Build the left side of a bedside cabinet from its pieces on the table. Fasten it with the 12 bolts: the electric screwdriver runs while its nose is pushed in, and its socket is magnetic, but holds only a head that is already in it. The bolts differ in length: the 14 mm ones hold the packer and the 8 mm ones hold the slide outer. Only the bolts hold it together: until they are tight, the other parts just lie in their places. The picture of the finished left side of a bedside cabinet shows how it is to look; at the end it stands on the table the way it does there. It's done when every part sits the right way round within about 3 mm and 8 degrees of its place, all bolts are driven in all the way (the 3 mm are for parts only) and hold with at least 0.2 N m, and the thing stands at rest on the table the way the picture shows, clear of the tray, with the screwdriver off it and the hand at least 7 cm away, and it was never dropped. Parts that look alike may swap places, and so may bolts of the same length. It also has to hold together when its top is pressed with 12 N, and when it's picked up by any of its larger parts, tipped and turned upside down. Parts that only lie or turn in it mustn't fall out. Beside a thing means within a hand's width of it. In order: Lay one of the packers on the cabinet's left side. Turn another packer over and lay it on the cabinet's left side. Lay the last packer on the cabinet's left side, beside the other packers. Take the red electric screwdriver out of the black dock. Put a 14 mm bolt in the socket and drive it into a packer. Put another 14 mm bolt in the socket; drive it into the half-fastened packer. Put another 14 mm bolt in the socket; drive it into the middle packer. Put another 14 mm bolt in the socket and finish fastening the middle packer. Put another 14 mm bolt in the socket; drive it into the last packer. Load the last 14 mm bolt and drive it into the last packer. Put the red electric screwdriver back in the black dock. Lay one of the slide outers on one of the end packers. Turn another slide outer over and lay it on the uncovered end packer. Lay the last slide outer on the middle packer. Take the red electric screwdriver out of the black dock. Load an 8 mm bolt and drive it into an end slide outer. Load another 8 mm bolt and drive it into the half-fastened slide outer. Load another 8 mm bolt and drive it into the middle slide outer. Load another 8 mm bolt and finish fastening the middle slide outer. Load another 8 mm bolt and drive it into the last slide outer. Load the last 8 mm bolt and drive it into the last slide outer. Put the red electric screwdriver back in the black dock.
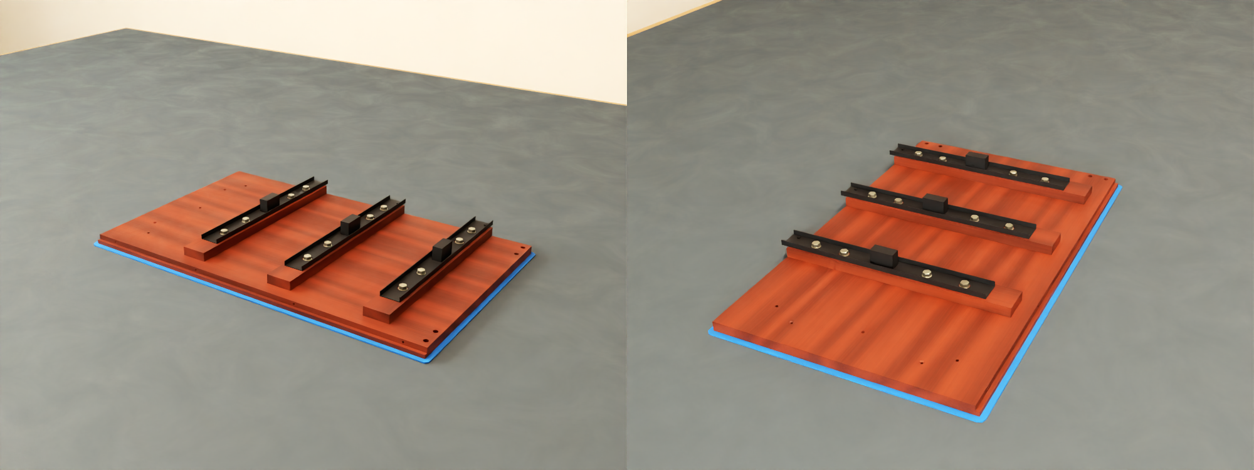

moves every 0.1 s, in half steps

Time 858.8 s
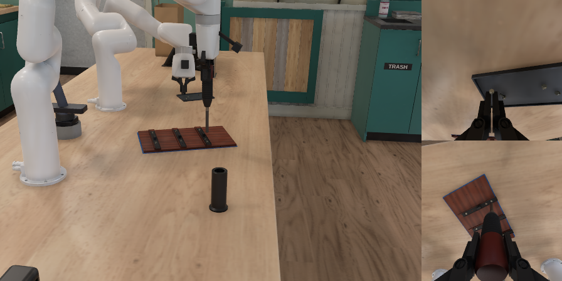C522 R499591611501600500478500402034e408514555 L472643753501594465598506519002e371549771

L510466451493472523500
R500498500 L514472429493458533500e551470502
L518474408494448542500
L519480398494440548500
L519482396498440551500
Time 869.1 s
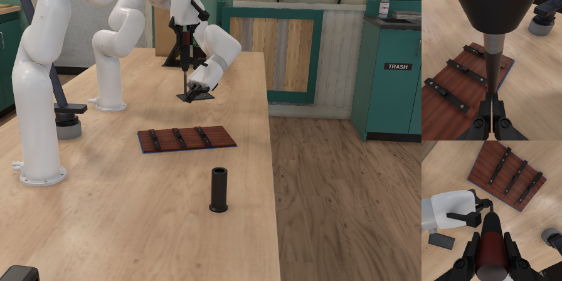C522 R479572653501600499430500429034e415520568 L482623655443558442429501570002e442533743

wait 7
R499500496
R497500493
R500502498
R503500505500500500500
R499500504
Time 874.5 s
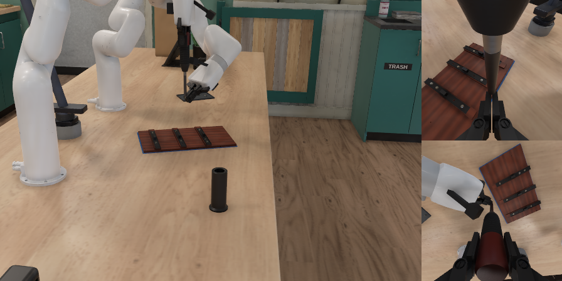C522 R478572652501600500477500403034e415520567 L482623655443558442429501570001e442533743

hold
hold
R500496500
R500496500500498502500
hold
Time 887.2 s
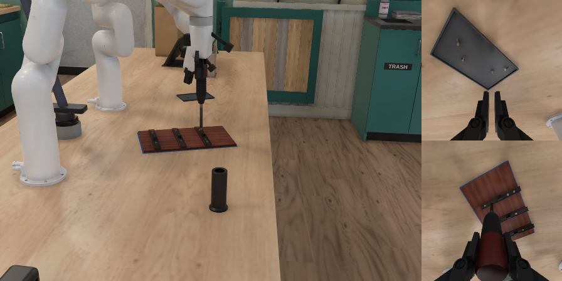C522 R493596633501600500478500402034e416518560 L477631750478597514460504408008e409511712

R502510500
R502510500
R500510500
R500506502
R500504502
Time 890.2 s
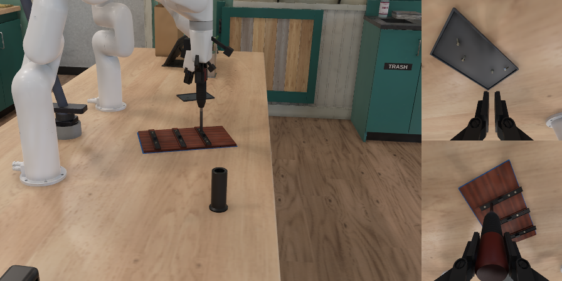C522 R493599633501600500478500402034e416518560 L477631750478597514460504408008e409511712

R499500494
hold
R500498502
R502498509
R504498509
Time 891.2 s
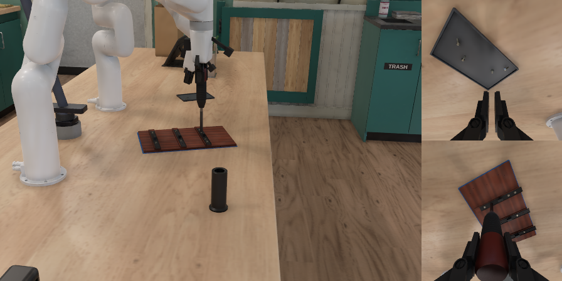C522 R494599632501600500478500402034e416518560 L477631750478597514460504408008e409511712

R500498498
hold
R500498500
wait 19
R499500504
R498500508
R498500508
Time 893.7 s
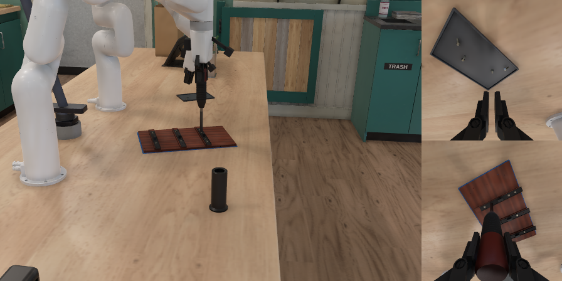C522 R494599633501600499478500402034e417519560 L477631750478597514460504408008e409511712

hold
R500500498
R500500492
R500500490
hold
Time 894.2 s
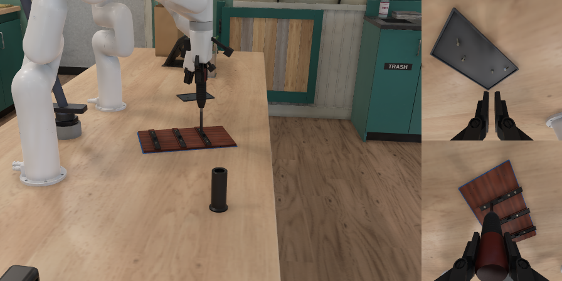C522 R494599632501600501478501402034e416518560 L477631750478597514460504408008e409511712

R500500502
R498500508
R498500510
R497500505
hold
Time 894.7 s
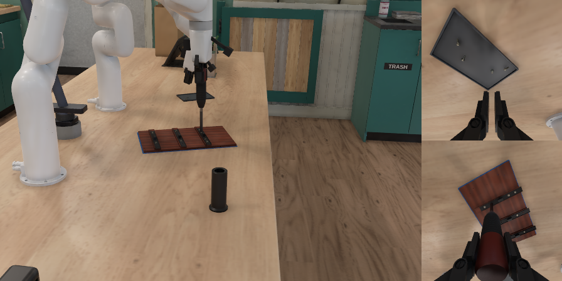C522 R493599633502600499478499402034e417519561 L477631750478597514460504408008e409511712

R500500500
hold
hold
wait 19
R500502500
R500504498
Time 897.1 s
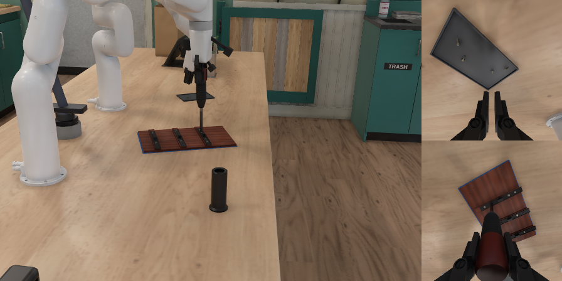C522 R493599633502600499478499402034e417519561 L477631750478597514460504408008e409511712

R500508498
R500508498
R500508498
R500508498
R500510498
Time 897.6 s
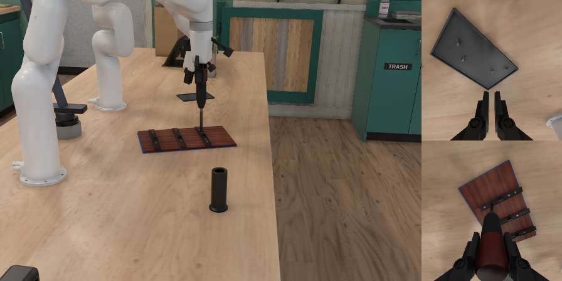C522 R494599633501600499478500402034e417519561 L477631750478597514460504408008e409511712

hold
R500510498
hold
R500510500
hold
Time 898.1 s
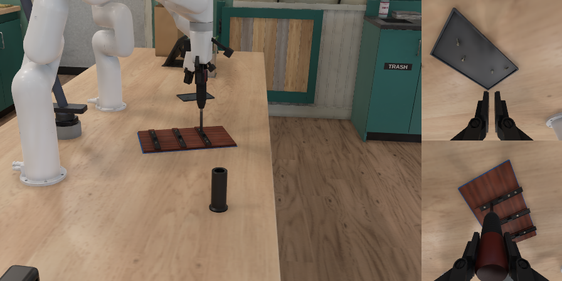C522 R494600633501600499478499402034e417519561 L477631750478597514460504408008e409511712

hold
R498510498
hold
R500510498
hold
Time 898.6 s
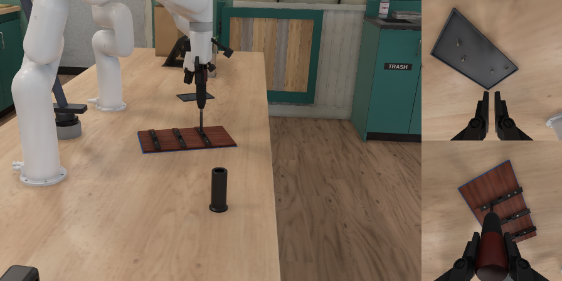C522 R494600633501600499478499402034e417519561 L477631750478597514460504408008e409511712

R500512498
hold
hold
hold
hold
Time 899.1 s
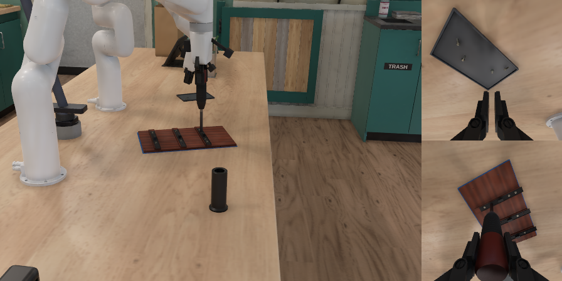C522 R494600633501600499478499402034e417519561 L477631750478597514460504408008e409511712

hold
hold
hold
hold
hold
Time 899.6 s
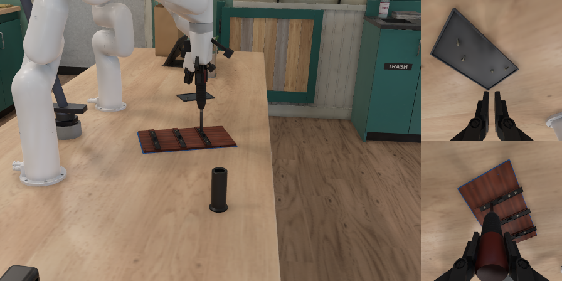C522 R494600633501600499478499402034e417519561 L477631750478597514460504408008e409511712

R500512498
hold
hold
hold
hold
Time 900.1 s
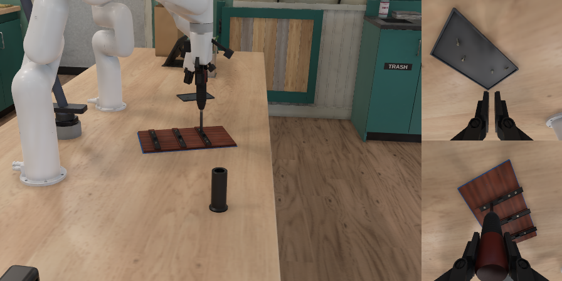C522 R494600633501600499478499402034e417519561 L477631750478597514460504408008e409511712

hold
hold
R498510500
hold
hold
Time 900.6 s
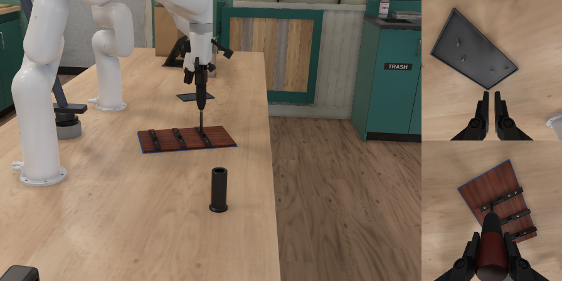C522 R494600633501600499478499402034e417519561 L477631750478597514460504408008e409511712

R500510498
hold
hold
hold
Re484496519
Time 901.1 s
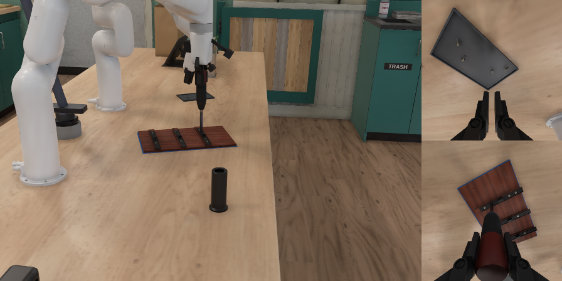C522 R494601633501600499478499402034e417519561 L477631750478597514460504408008e409511712

hold
hold
hold
R498480500
R498442500
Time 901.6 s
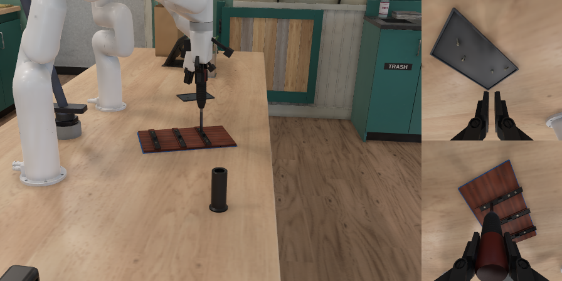C522 R493598633501600499478500402034e415518563 L477631750478597514460504408008e409511712

R498438500
R502456500
hold
hold
hold
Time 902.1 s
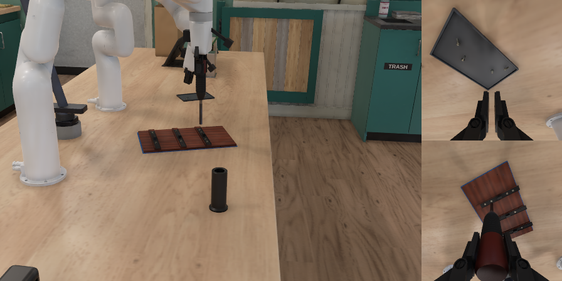C522 R493592633501600500478500402034e413517562 L477631750478597514460504408008e409511712

hold
hold
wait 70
L498506502
L498514502
L493526503
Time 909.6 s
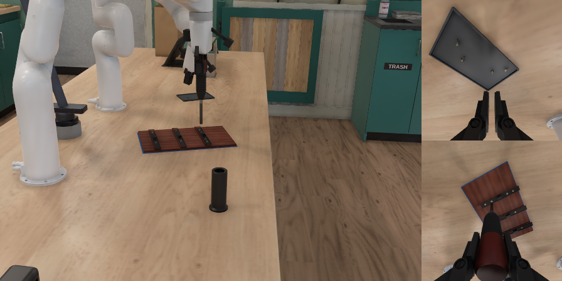C522 R493592633501600500478500402034e413517562 L477632750478597513460504408008e409511713

L491536506
L486546507
L486546507
L491542506
L491536506
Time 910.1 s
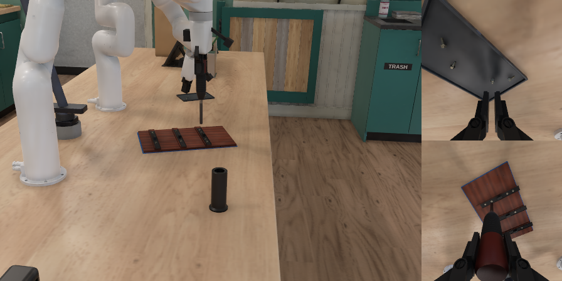C522 R493592633501600500478500402034e413517562 L474642752477596513460503408008e413512720

L495528503
L498518500
L500512498
hold
L500504500
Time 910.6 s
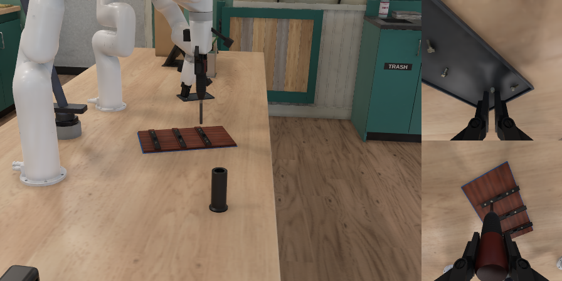C522 R493592633501600500478500402034e413517562 L473647752478597513460504408008e416513724

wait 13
L500502500
L500500500500500500503
L500500500500500500503
L500500500500500500503
L498500500500500500497
hold
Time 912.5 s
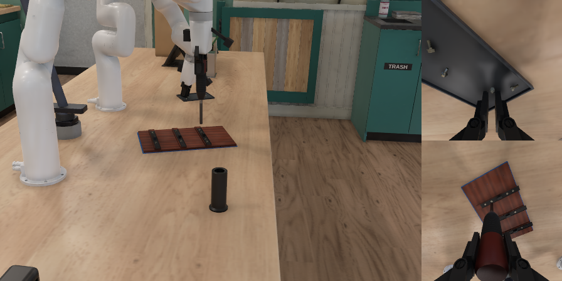C522 R493592633501600500478500402034e413517562 L473647752478597513460503408006e416513724

hold
hold
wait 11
L502500498
hold
L505500497
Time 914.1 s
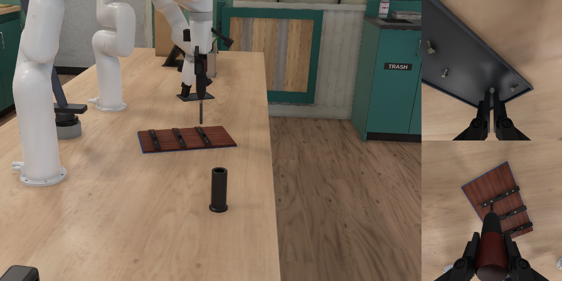C522 R493592633501600500478500402034e413517562 L474647752478597513460503408005e416513724

hold
L504500499
L502502498
hold
L498504500
hold
L498504500500500500495
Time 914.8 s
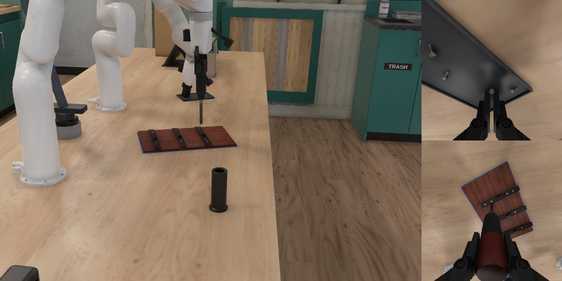C522 R493592633501600500478500402034e413517562 L474647752478597513460504408005e416513724

hold
hold
hold
hold
hold
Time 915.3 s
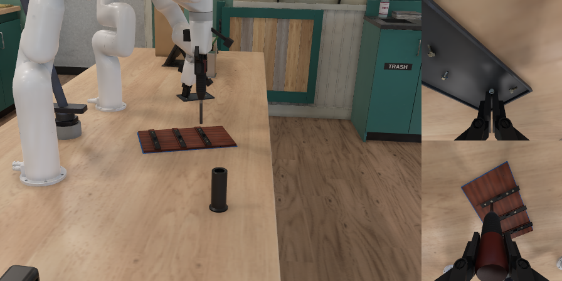C522 R493592633501600500478500402034e413517562 L474647751478597513460503408002e416513724

hold
hold
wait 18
L500500502
L498492500
L499482496500502502500
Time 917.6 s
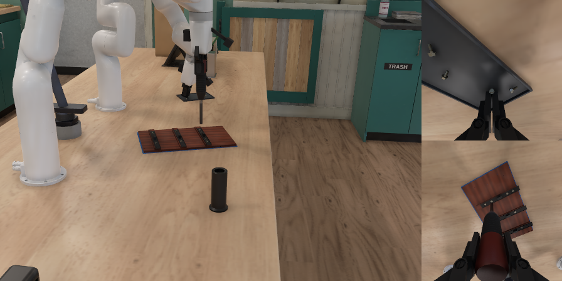C522 R493592633501600500478500402034e413517562 L474646752478597513460503408002e416513724

L501470486495508503500
L504466470488518508500
L510468449477530512500
L513474425466540518500
L514478409458550518500
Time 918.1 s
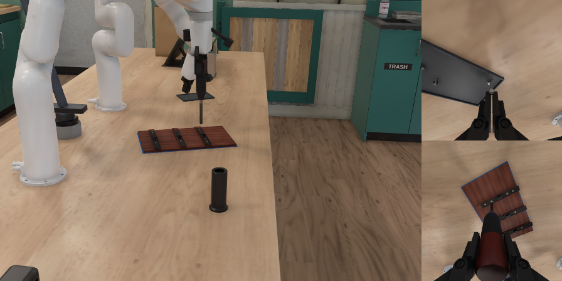C522 R493592633501600500478500402034e413517562 L476639741472596504443487419002e413512718

L515480397451556519500
L515480395448556516500
L517478395447556512500e533514537
L517480397444554507500
R495494503500504500500 L519480398442550505500
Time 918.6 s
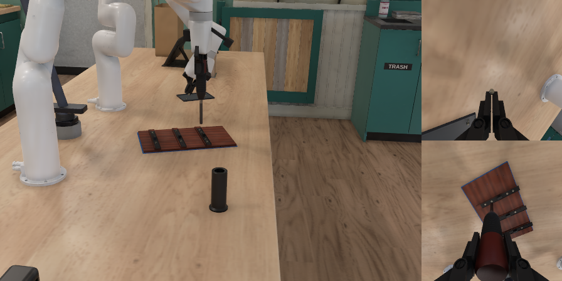C522 R493592633501600500478500402034e413517562 L479633715458589481417454469002e420514724

R489486506500508500500 L519480396438550502500
R477472512500516500500 L519480398439548500500e548534557
R462454519500526500500 L519480396436548495500
R446442526502536502500 L519478396436544491500
R436432532502542500500 L517478393433542489500e550552555
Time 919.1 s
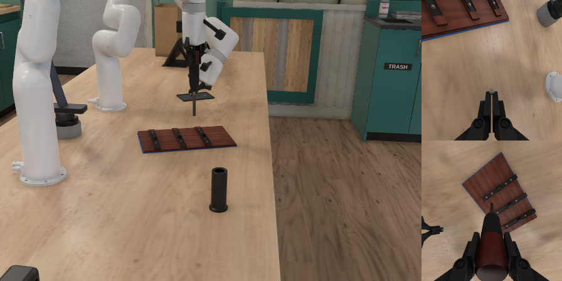C522 R486584636501600500461500408034e408516562 L484628688446573458416457533002e432523737

R434434532500546502500 L515478395433538487500
R440436533500542502500 L516480399436532485500
R457448530500536502500 L511482404444526485500
R477464532500526500500 L496488420456520487500e532544525
R498486530500516502500 L486492436471510490500
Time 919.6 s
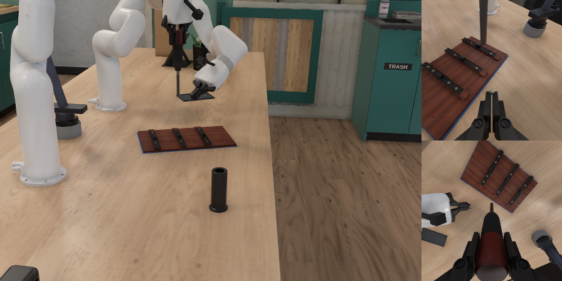C522 R473569645500600500432500427034e404515563 L487623663440553441428494569002e444537746

R515500527500508502500 L477498453487504495500
R522506521 L476500467
R517504516 L479502482498500500500
R508502510 L492500490
R503498505502500498500 L496500497
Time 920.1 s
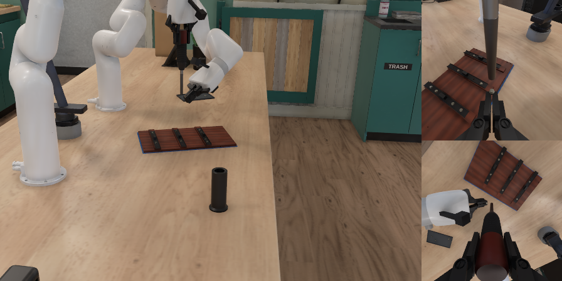C522 R476570650499600500430499429034e410518567 L482623655440551438429501570002e444537746

hold
hold
hold
hold
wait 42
R502498500
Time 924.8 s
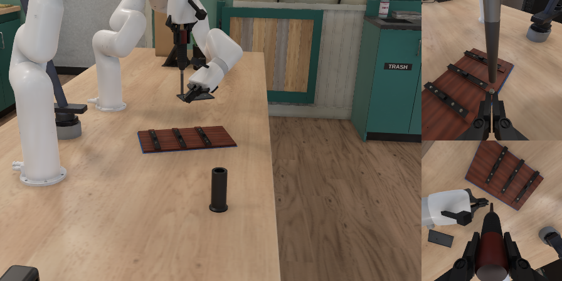C522 R476570650500600501430500429034e410517567 L482623655440551439429501570002e444537746

R505498503
R509500508
R510502510
R511504508
R509506506
